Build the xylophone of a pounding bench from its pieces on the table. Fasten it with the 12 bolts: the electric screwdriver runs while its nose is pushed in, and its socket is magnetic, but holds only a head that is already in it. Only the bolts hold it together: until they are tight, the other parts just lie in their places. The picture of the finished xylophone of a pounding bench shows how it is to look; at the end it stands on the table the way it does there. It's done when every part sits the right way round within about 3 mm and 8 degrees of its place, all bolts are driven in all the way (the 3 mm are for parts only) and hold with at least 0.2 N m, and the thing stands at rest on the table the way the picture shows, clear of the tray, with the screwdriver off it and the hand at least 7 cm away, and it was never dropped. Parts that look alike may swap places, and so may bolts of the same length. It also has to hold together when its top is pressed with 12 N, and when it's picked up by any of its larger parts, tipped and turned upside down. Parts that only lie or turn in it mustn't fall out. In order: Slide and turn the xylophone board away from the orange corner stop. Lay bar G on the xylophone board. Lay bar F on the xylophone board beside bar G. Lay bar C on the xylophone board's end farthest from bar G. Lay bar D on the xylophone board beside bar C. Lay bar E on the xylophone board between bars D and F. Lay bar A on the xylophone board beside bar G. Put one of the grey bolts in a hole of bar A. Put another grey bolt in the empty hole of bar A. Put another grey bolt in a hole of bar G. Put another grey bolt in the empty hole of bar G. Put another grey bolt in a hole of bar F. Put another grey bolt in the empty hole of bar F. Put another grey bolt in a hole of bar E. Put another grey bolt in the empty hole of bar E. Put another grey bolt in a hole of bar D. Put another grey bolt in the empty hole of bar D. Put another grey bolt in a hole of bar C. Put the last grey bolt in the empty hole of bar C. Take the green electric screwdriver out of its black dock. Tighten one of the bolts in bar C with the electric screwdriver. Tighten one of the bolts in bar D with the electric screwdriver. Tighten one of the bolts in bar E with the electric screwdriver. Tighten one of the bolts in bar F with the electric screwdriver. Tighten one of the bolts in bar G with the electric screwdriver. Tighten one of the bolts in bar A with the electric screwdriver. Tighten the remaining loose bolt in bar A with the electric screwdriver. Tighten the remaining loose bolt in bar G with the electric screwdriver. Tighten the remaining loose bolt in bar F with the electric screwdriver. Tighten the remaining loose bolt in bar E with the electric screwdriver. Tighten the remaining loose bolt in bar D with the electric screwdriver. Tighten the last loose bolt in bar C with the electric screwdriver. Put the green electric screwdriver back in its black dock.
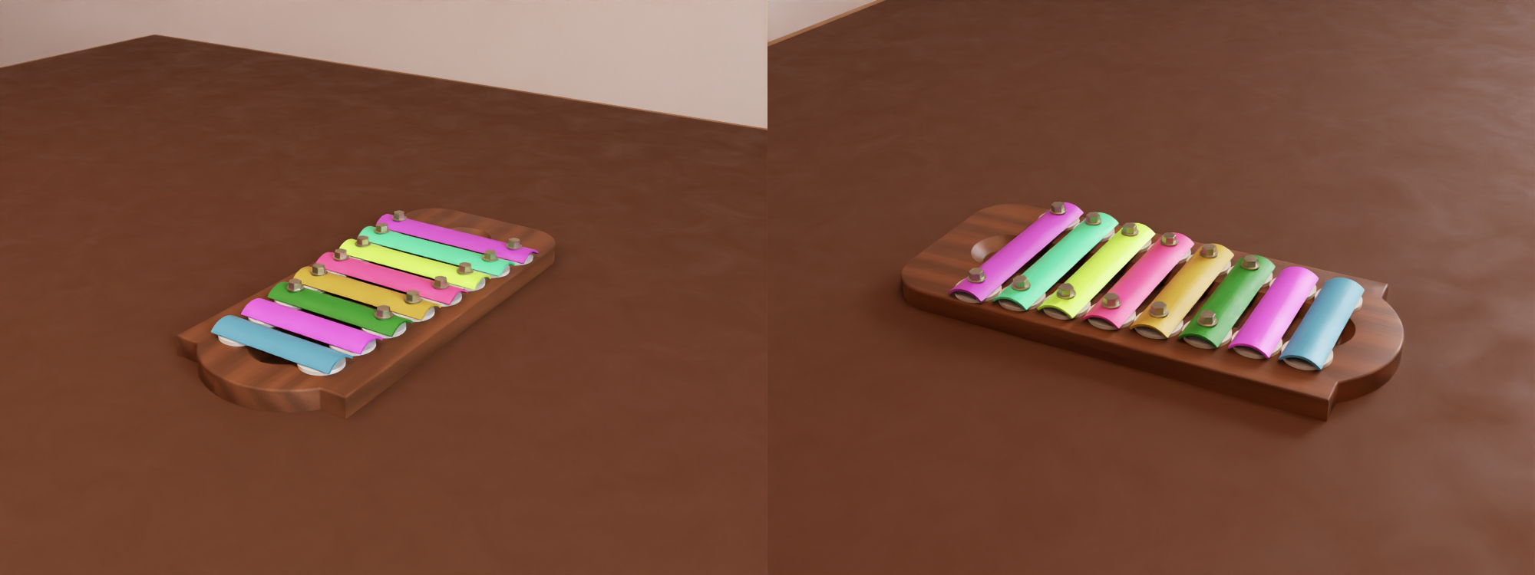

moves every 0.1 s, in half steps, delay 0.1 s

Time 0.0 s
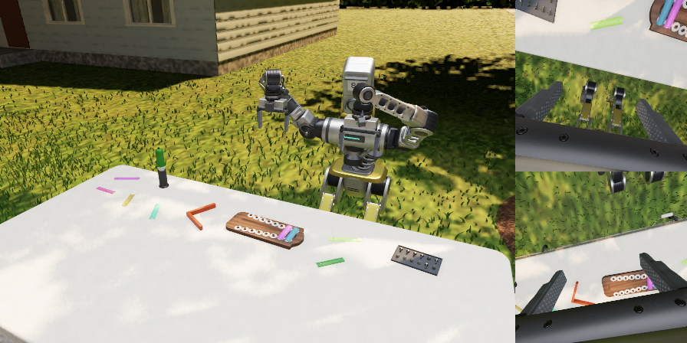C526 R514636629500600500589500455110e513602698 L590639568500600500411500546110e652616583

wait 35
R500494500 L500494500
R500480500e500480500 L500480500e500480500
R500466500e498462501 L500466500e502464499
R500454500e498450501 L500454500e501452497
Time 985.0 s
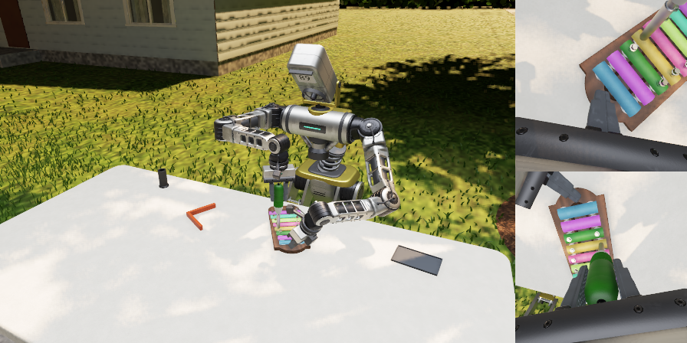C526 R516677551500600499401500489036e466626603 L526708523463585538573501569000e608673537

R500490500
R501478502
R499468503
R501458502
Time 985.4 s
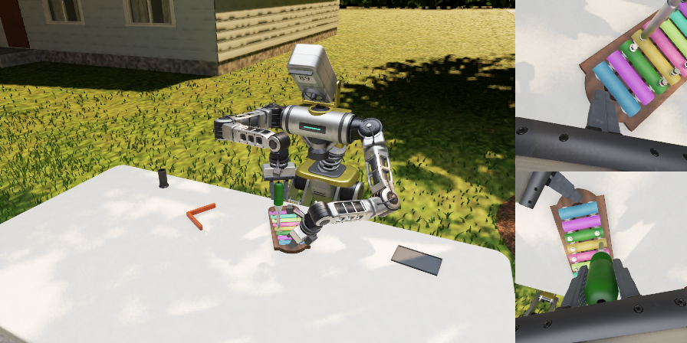C526 R516672551500600500401500489036e466624603 L526708523463585538573501569000e608673537

R501466497
R501478497
R499488498
hold
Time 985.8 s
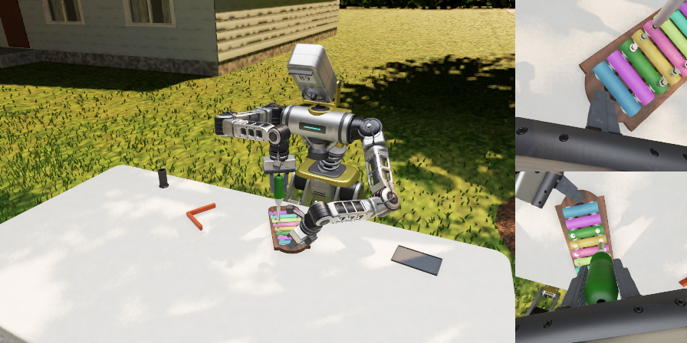C526 R516667551500600500401500489036e467621602 L526708523463585538573501569000e608673537

hold
hold
hold
hold
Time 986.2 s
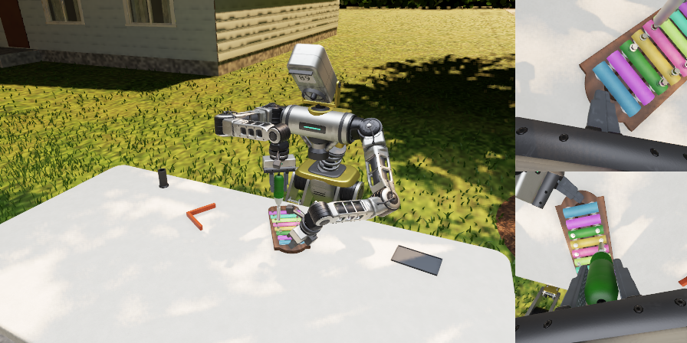C526 R516667551500600500401500489036e467621602 L526708523463585538573501569000e608673537

hold
hold
hold
hold
hold
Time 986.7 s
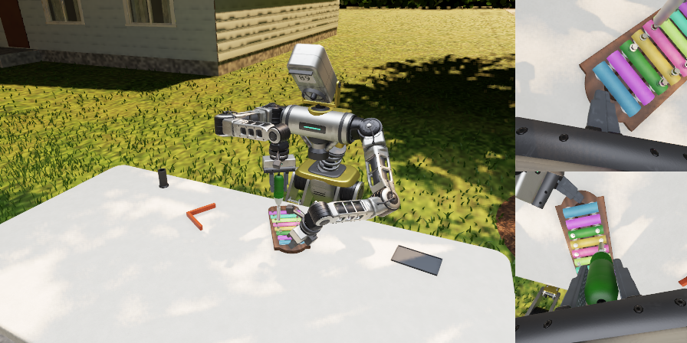C526 R516667551500600500401500490036e467621602 L526708523463585538573501569000e608673537

hold
hold
hold
hold
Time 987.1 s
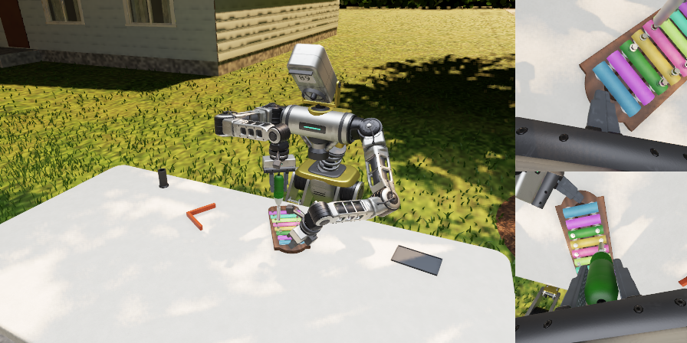C526 R516667551500600500401500490036e467621602 L526708523463585538573501569000e608673537

hold
hold
hold
hold
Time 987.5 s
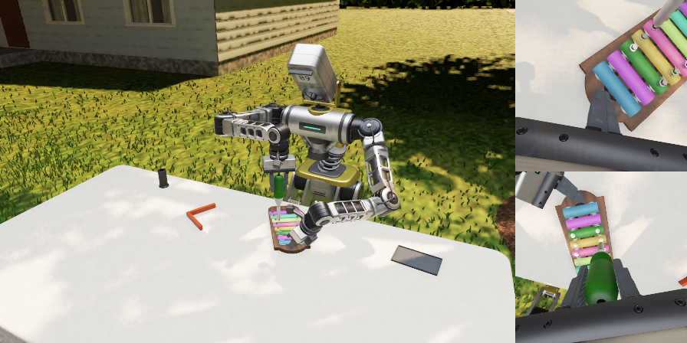C526 R516667551500600500401500490036e467621602 L526708523463585538573501569000e608673537

hold
hold
hold
hold
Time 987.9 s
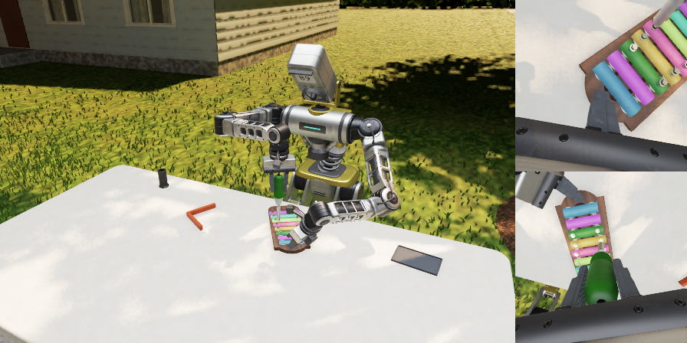C526 R516667551500600500401500490036e467621602 L526708523463585538573501569000e608673537

hold
hold
hold
hold
hold
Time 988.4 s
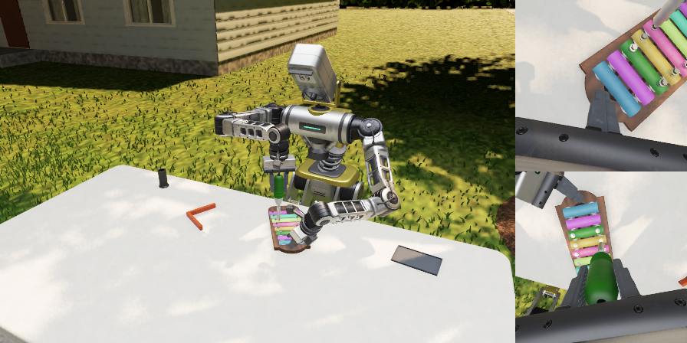C526 R516667551500600500401500490036e467621602 L526708523463585538573501569000e608673537

hold
hold
hold
hold
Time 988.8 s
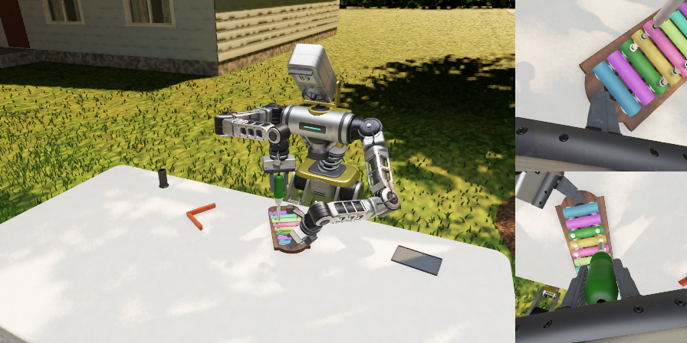C526 R516667551500600500401500489036e467621602 L526708523463585538573501569000e608673537

hold
hold
hold
hold
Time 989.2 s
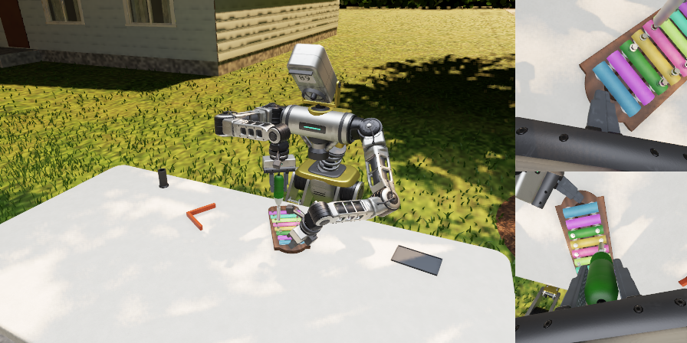C526 R516667551500600500401500489036e467621602 L526708523463585538573501569000e608673537

hold
hold
hold
hold
hold
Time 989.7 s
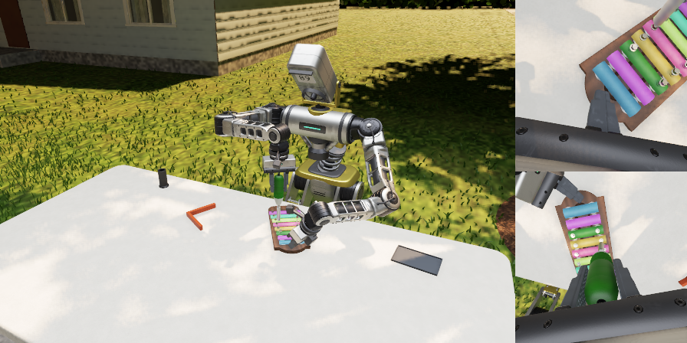C526 R516667551500600500401500490036e467621602 L526708523463585538573501569000e608673537

hold
hold
hold
hold
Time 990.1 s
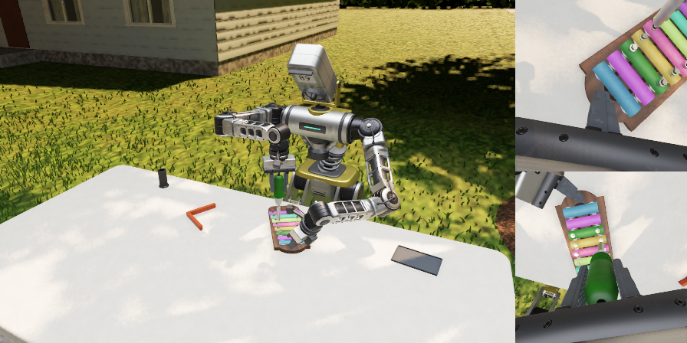C526 R516667551500600500401500490036e467621602 L526708523463585538573501569000e608673537

hold
hold
hold
hold
hold
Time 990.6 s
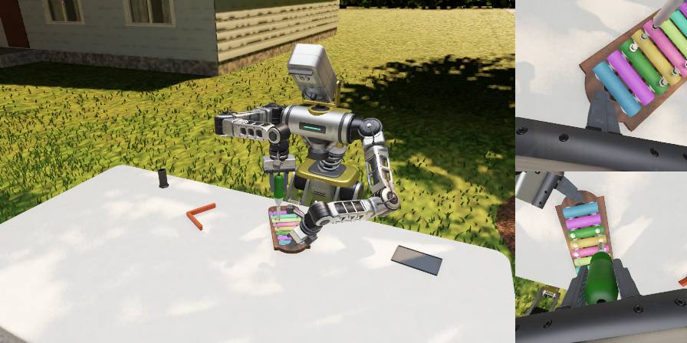C526 R516667551500600500401500489036e467621602 L526708523463585538573501569000e608673537

hold
hold
hold
hold
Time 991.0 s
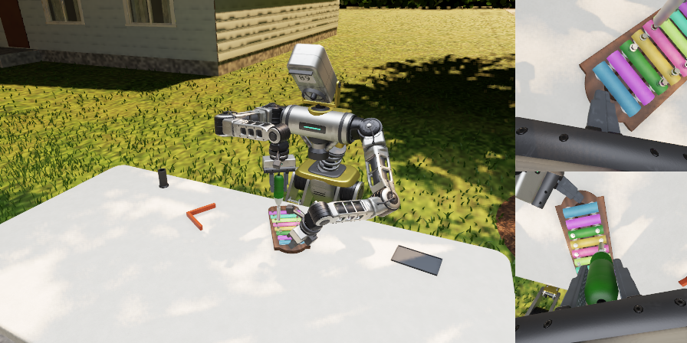C526 R516667551500600500401500489036e467621602 L526708523463585538573501569000e608673537

R501500497500502500500
R503502491500506500500
R506504480500512500500
R508506468500522500500
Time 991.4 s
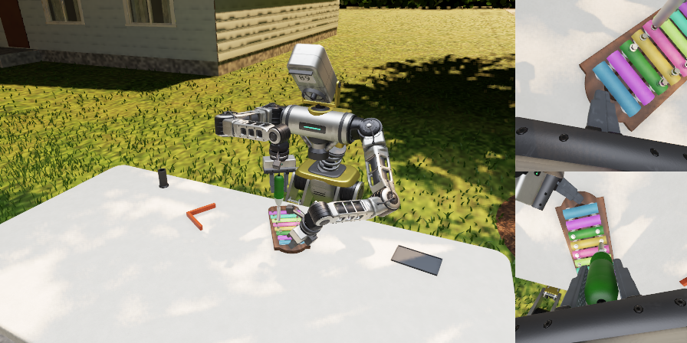C526 R517668549500600500400500493036e468621601 L526708523463585538573501569000e608673537

R508508468500522500500
R504506476498516501500
R501502487498508501500
R501500494
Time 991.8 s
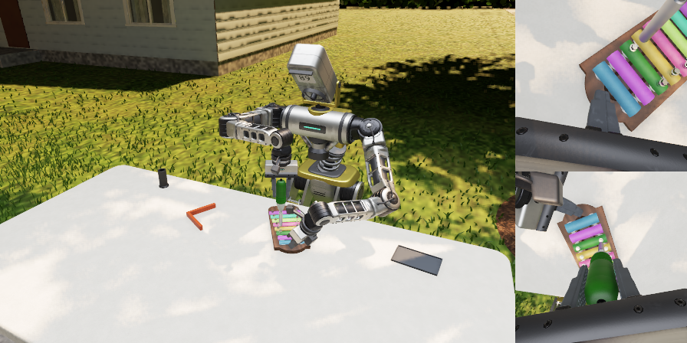C526 R518669544500600499400500507036e472622598 L526708523463585538573501569000e608673537

hold
hold
hold
hold
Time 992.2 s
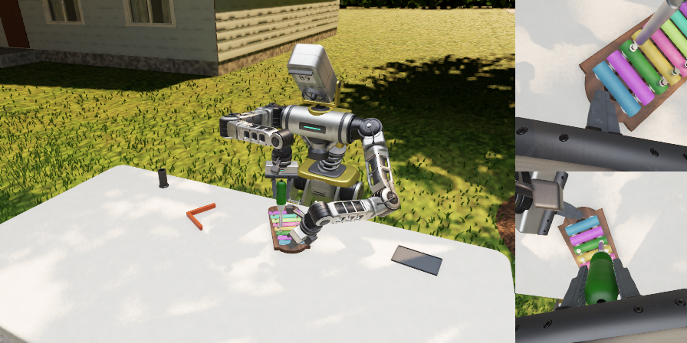C526 R518669543500600499400500507036e472622598 L526708523463585538573501569000e608673537

hold
hold
hold
hold
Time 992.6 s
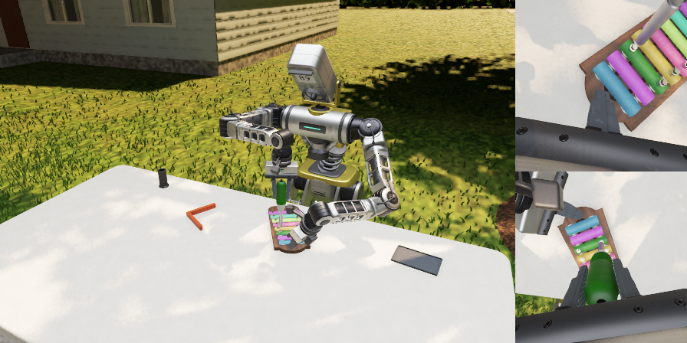C526 R518669543500600499400500507036e472622598 L526708523463585538573501569000e608673537

hold
hold
hold
hold
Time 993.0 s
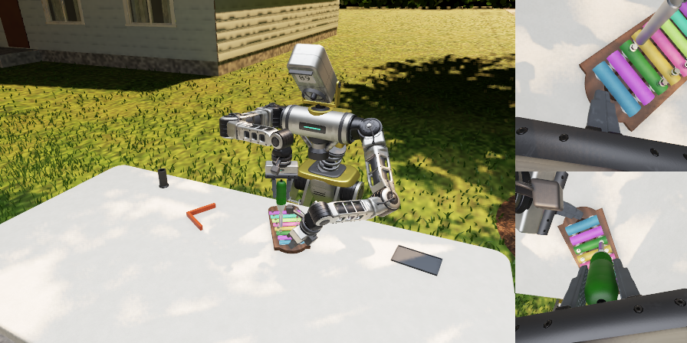C526 R518669543500600499400500507036e472622598 L526708523463585538573501569000e608673537

hold
hold
hold
hold
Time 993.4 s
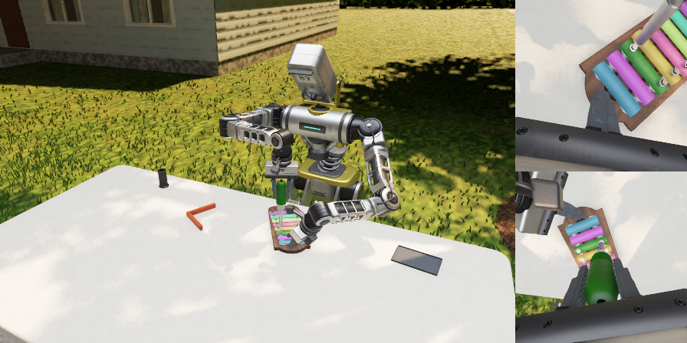C526 R518669543500600499400500507036e472622598 L526708523463585538573501569000e608673537

hold
hold
hold
hold
hold
